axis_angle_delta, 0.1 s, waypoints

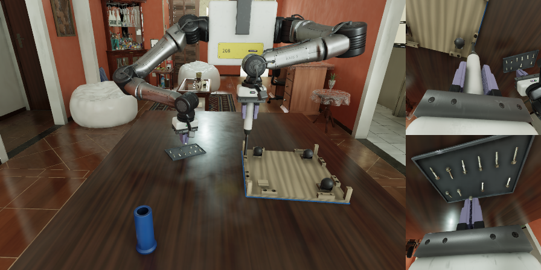R 339 -249 43, -20 -10 -97, 46 -89 0, 2. L 438 -1 189, 0 -1 -100, 0 -100 1, 30. Base. Camera 1295 -159 466, -92 -1 -39, -1 100 1

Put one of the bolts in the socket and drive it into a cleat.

right position: 0.0 0.0 0.0; rotation: 0.07 -0.25 -0.96 0.3; gripper: 0.0
left position: -0.1 0.0 -0.5; rotation: 0.38 0.79 0.47 0.2; gripper: 0.1
base: 0.0 0.0 0.0
